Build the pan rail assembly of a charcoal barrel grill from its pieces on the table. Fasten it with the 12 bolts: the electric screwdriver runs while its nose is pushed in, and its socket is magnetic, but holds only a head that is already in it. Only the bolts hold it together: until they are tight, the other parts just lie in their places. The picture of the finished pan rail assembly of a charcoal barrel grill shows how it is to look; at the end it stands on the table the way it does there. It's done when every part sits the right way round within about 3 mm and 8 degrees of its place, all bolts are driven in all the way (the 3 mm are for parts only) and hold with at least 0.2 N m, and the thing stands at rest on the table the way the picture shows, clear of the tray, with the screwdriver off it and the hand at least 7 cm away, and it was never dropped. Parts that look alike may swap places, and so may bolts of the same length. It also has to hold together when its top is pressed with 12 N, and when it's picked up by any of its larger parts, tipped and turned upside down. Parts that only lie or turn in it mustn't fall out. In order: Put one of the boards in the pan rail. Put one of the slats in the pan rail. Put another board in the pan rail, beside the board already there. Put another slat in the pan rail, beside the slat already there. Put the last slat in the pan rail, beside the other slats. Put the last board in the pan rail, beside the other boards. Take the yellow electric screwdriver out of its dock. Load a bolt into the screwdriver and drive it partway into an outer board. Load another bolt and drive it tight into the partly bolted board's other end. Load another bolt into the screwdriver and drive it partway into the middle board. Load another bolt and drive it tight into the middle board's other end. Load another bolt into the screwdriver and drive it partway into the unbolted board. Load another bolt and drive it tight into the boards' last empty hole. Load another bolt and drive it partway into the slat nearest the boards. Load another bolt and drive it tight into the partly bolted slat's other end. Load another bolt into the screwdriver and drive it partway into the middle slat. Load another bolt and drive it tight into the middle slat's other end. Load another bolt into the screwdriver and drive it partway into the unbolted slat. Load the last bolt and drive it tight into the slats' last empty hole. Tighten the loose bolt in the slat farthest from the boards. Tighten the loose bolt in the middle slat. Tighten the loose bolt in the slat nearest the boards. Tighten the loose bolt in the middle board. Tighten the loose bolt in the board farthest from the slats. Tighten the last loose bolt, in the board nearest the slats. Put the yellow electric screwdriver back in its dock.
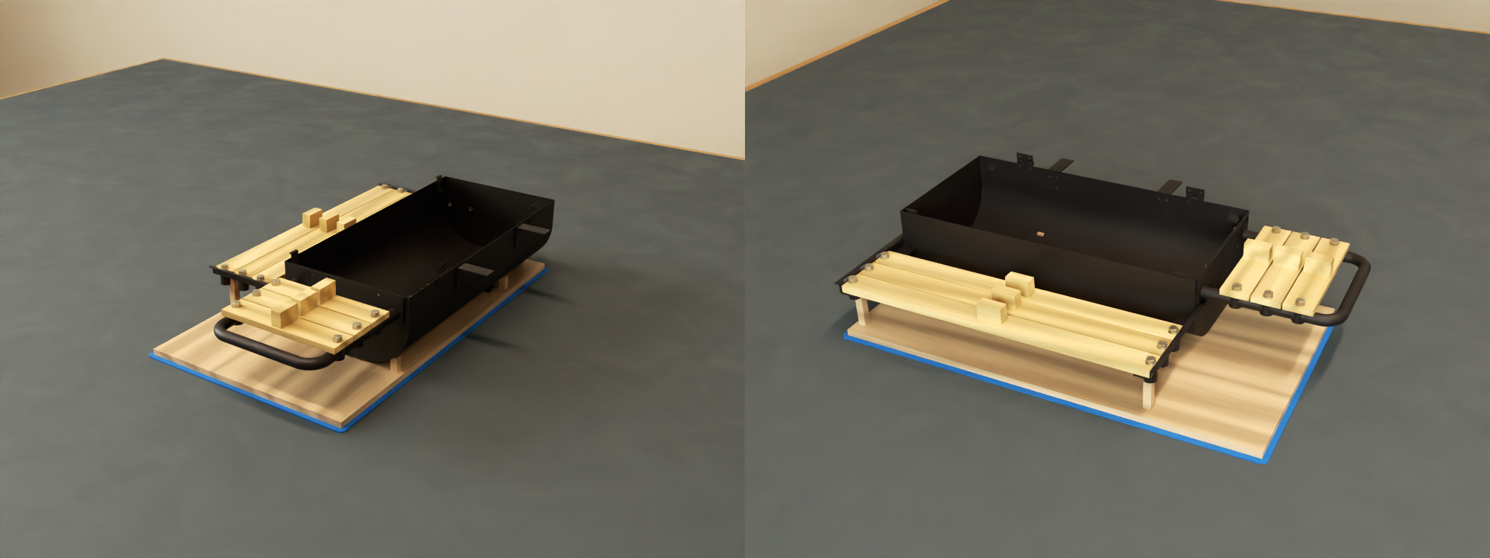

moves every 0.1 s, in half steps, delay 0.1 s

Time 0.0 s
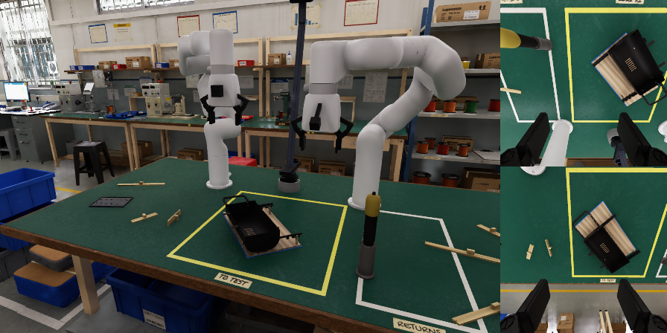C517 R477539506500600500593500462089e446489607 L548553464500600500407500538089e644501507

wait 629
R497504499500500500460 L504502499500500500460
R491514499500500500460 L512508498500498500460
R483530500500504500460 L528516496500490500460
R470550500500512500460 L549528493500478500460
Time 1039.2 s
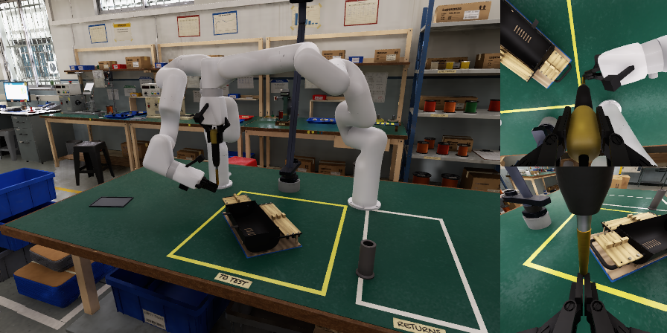C517 R460609536590542493493500400002e443491579 L464559536500600500412500548035e570501523

hold
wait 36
R500502500500500500514
R500502500500500500506
hold
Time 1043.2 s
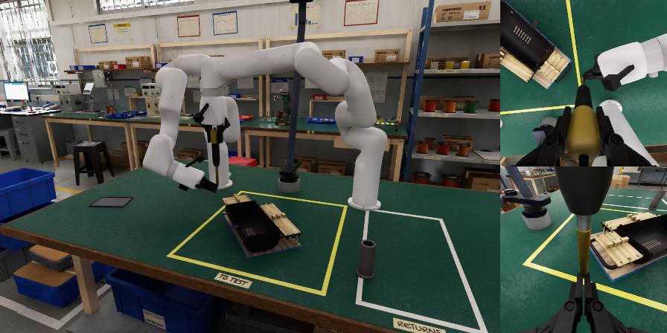C517 R460609536591542493493500400012e443491579 L464559536500600500412500548035e570501523

hold
R498498501 L500494500
R489498500 L502484499
R475496501 L506478492500494500500
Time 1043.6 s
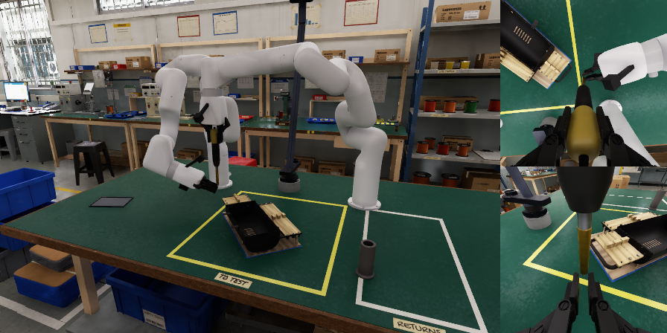C517 R458609536590542493493500400012e443491579 L464557536500600500412500548035e570501523

R456494503 L512478474500484500500
R436490504500500500518 L519486451500468500500
R421484505 L524498432500448500500
R408482505 L528506430500442500500
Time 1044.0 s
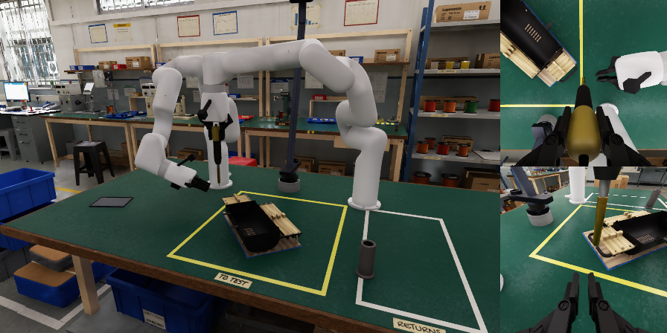C517 R445606537590542493492500400025e439493578 L468556526500600500403500523035e574499522

R400482504 L526510437500452500500
R396482507 L519510453500468500500
R401480508 L510512480
R401478508 L504510494
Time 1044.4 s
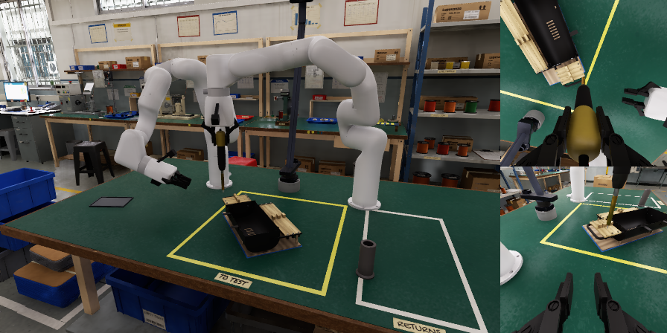C517 R426603538590542493492500400030e432496575 L471558518500600500400500503035e578497521

R405480507
R405480507
R417484504
R429486502
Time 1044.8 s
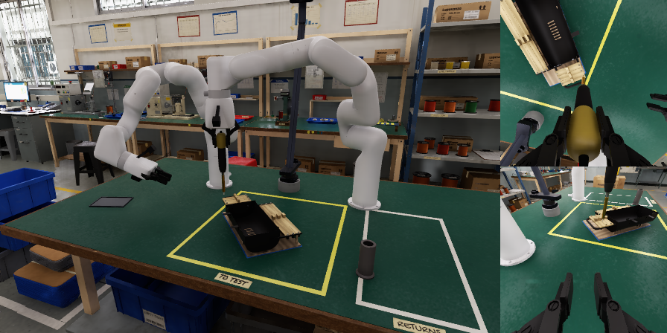C517 R406598540590542493493500400030e423501573 L472559518500600500400500504035e578496521

R441488502
R456490503
R471494502
R484498502
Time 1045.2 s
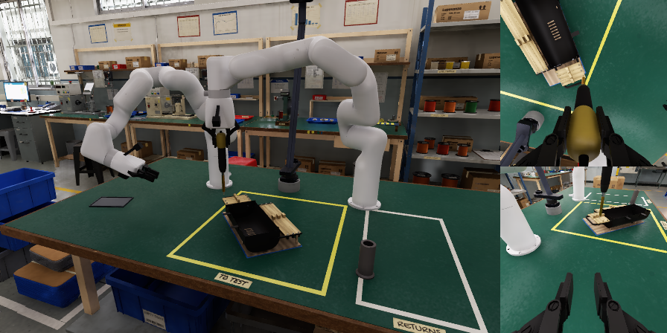C517 R397596540590542493493500400030e418505571 L472559518500600500400500504035e578496521

hold
hold
hold
hold
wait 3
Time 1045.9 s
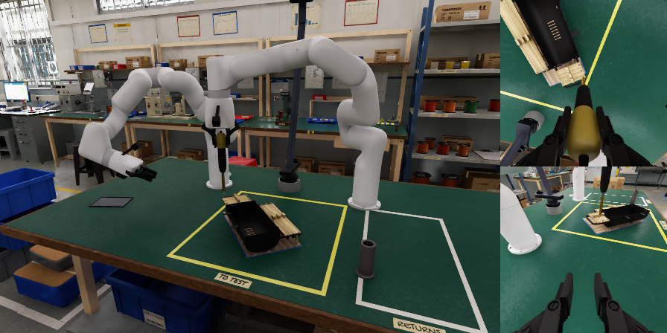C517 R397596540591542493493500400030e417505571 L472559518500600500400500504035e578497521

hold
hold
hold
hold
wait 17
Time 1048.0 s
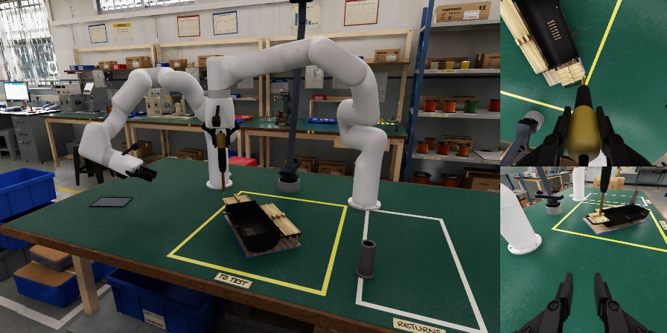C517 R397596540591542493493500400030e417505571 L472559518500600500400500504035e578496521

hold
hold
hold
hold
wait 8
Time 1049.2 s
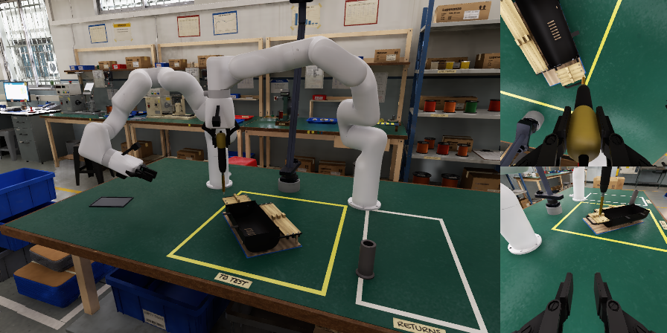C517 R397596540591542493493500400030e417505571 L472559518500600500400500504035e578496521

hold
hold
hold
hold
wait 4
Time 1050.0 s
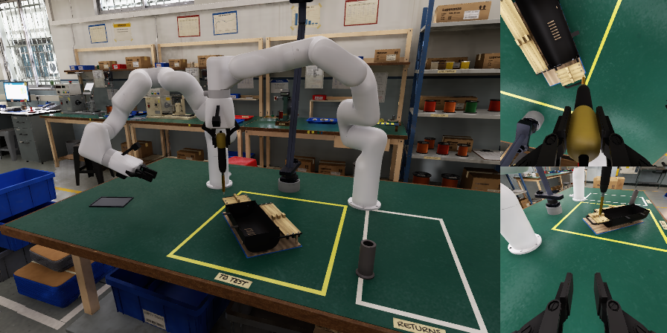C517 R397596540591542493493500400030e417505571 L472559518500600500400500504035e578496521

hold
hold
hold
hold
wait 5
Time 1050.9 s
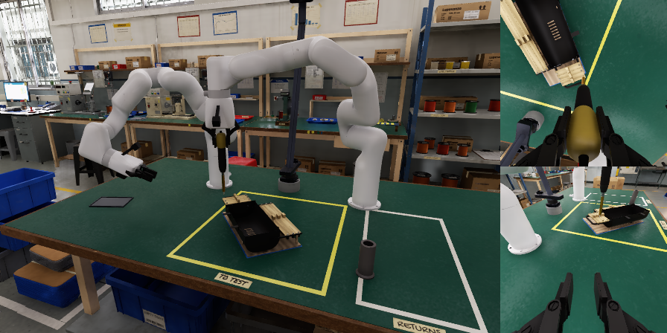C517 R397596540591542493493500400030e417505571 L472559518500600500400500504035e578496521

hold
hold
hold
hold
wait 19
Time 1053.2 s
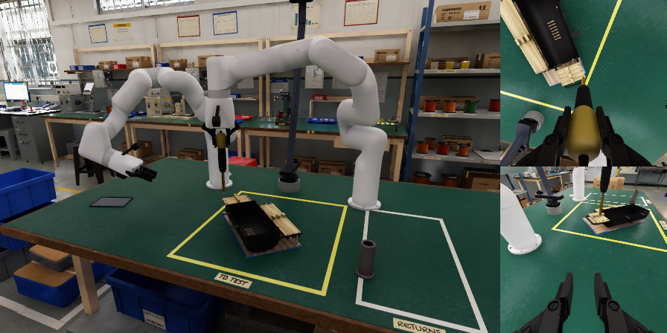C517 R397596540591542493493500400030e417505571 L472559518500600500400500504035e578496521

hold
hold
hold
hold
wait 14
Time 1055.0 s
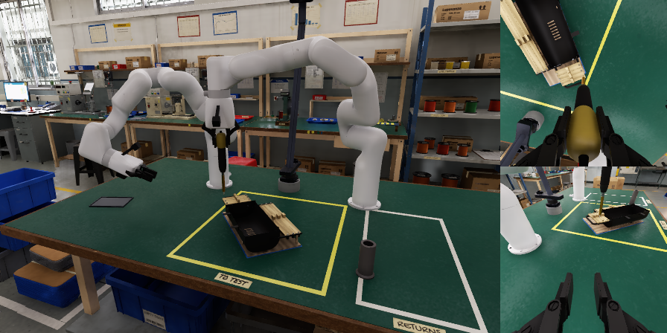C517 R397596540591542493493500400030e417505571 L472559518500600500400500504035e578496521

hold
hold
hold
hold
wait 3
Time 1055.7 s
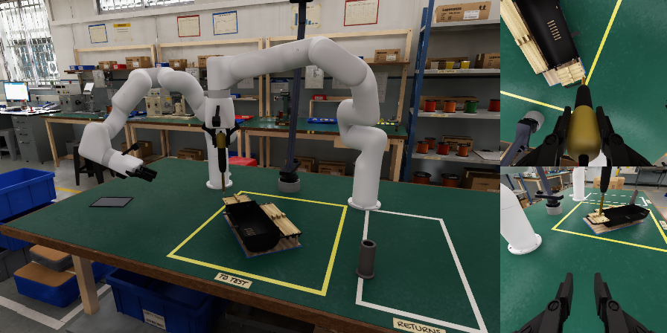C517 R397596540591542493493500400030e417505571 L472559518500600500400500504035e578496521

hold
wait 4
L500500500
L500506500
L500512500
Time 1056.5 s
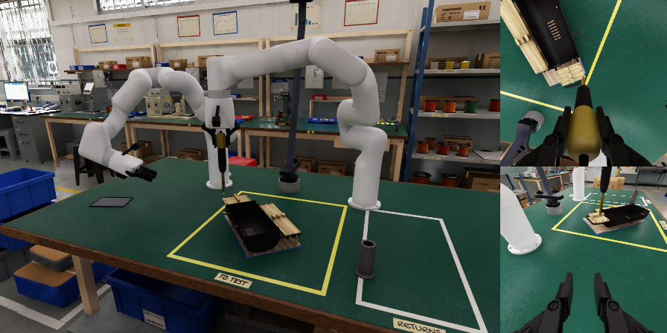C517 R397596540591542493493500400030e417505571 L472560518500600500400500504035e578496521

L502516499
L501514497
L499510498
L500504500
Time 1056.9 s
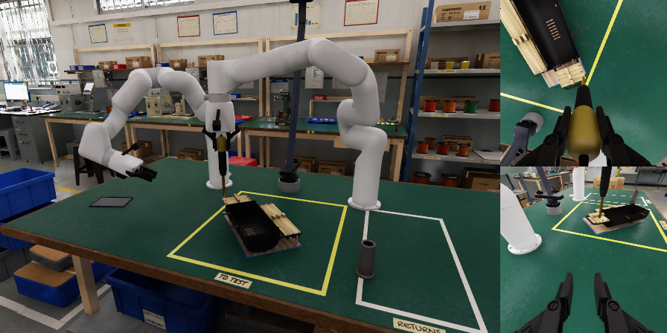C517 R397596540591542493493500400030e417505571 L471563518500600500400500504035e578497521

L500502500
hold
hold
hold
hold
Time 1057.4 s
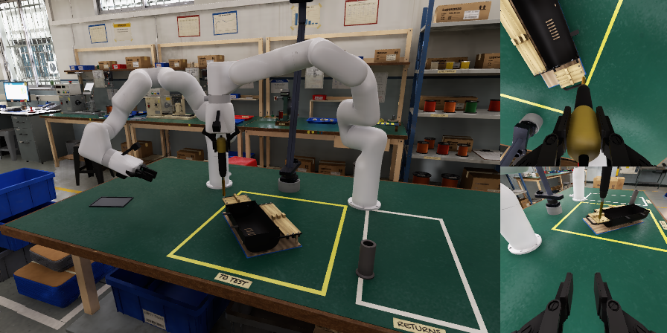C517 R397596540591542493493500400030e417505571 L472563518500600500400500504035e578497521

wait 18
L501500502
L501504502
L501506502
L498506501
hold
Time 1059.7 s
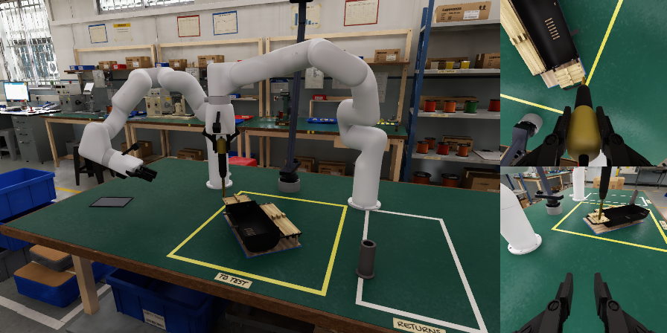C517 R397596540591542493493500400030e417505571 L471565518500600500400500504035e578497521

hold
hold
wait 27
L500500500
hold
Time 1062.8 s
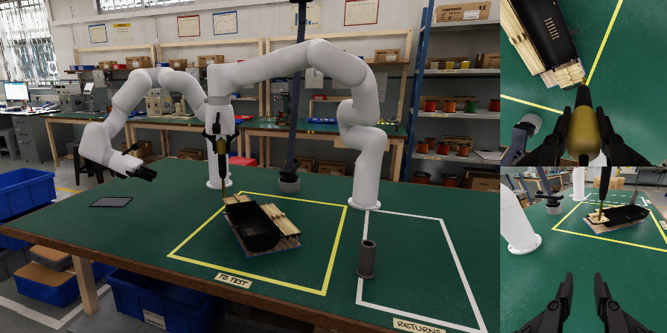C517 R397596540591542493493500400030e417505571 L471565518500600500400500504035e578497521

L500502500
L500502500
hold
L500502500
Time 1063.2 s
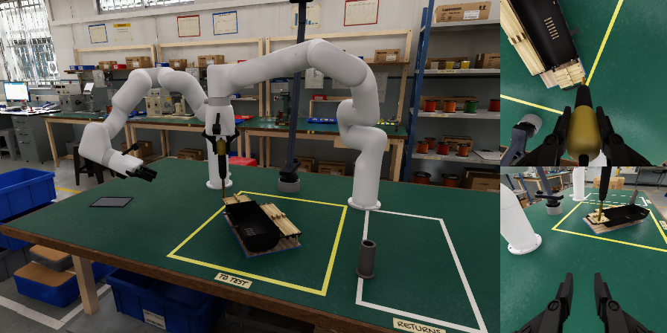C517 R397596540591542493493500400030e417505571 L471565518500600500400500504035e578497521

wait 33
L500504500
L500508500
L500510500
L500512500
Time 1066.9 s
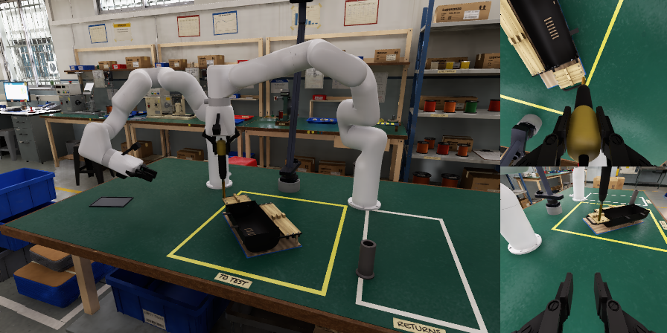C517 R397596540591542493493500400030e417505571 L471566518500600500400500504035e578497521

hold
L503512501
hold
L500510500
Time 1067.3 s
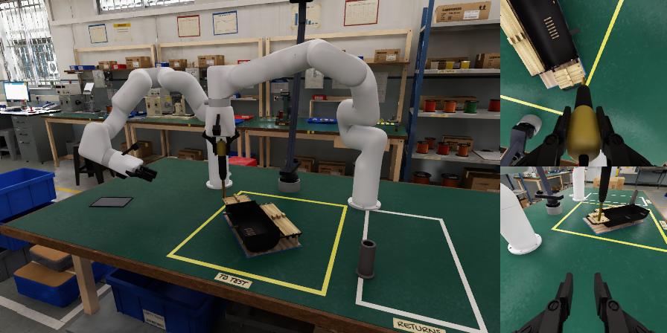C517 R397596540591542493493500400030e417505571 L472566518499600499400499504035e578497521

L500508500
hold
hold
hold
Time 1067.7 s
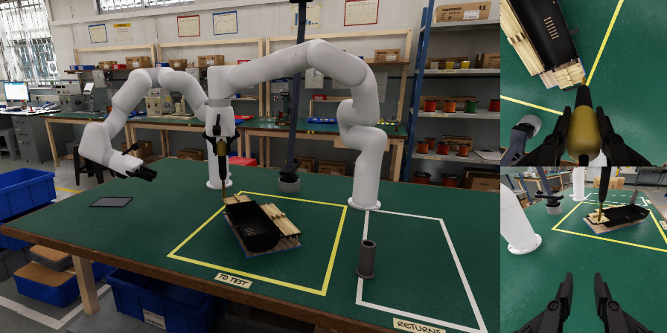C517 R397596540591542493493500400030e417505571 L472566518500600499400500504035e578497521

L500510500
hold
hold
hold
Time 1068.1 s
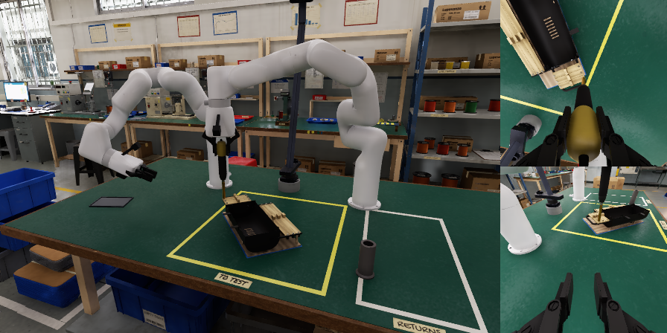C517 R397596540591542493493500400030e417505571 L471567518500600499400500504035e578497521

hold
hold
L499510498
hold
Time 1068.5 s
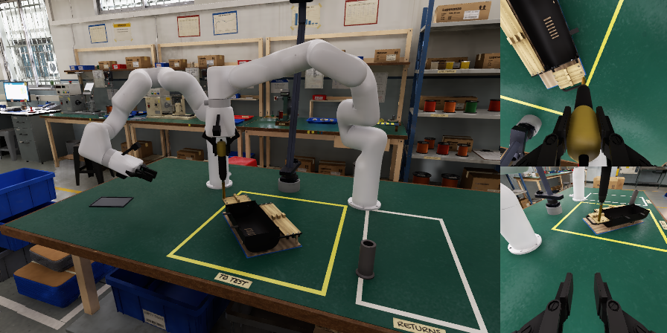C517 R397596540591542493493500400030e417505571 L471567518500600500400500504035e578497521

hold
hold
L500510500
hold
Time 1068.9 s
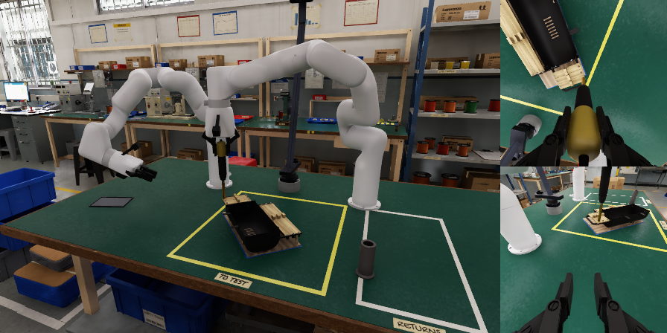C517 R397596540591542493493500400030e417505571 L471567518500600500400500504035e578497521

hold
hold
hold
hold
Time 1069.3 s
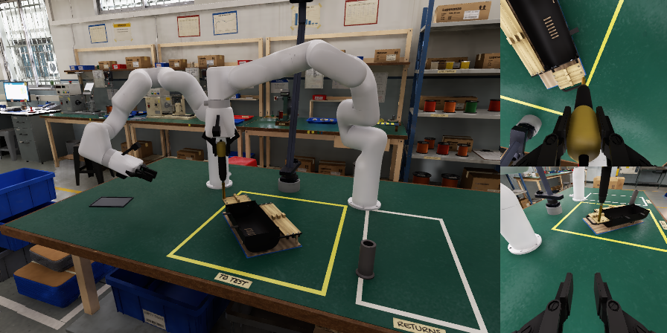C517 R397596540591542493493500400030e417505571 L471567518500600500400500504035e578497521

L500510500
hold
hold
hold
